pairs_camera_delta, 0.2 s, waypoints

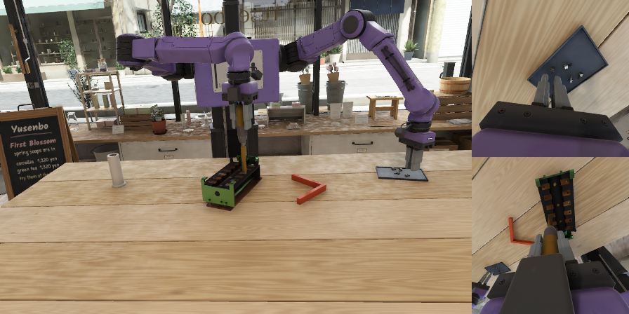R 17 -97 964, 6 93 35, -88 -11 46, 30. L 580 29 1073, 6 94 35, -32 -31 89, 12. Base. Camera 475, -6 -94 -35

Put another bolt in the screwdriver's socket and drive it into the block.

R: position x=+0 y=-10 z=-3 rotation rx=-0.1 ry=-0.1 rz=+0.1 grip=-30 | L: position x=+0 y=+0 z=+0 rotation rx=-0.1 ry=+0.0 rz=+0.0 | base forward=+0 left=+0 turn_left=+0.0
